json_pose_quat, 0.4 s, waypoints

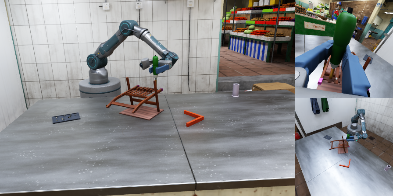R 581 403 246, 82 -56 -10, -57 -82 0, 25. Base. Camera 1924 324 534, -95 3 -32, 5 100 -3
{"arm": {"position": [0.581, 0.403, 0.246], "rotation": [0.200, 0.708, -0.218, 0.641], "gripper": 0.025}, "base": [0.000, 0.000, 0.000]}

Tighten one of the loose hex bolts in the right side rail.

{"arm": {"position": [0.581, 0.403, 0.243], "rotation": [0.199, 0.708, -0.219, 0.641], "gripper": 0.000}}
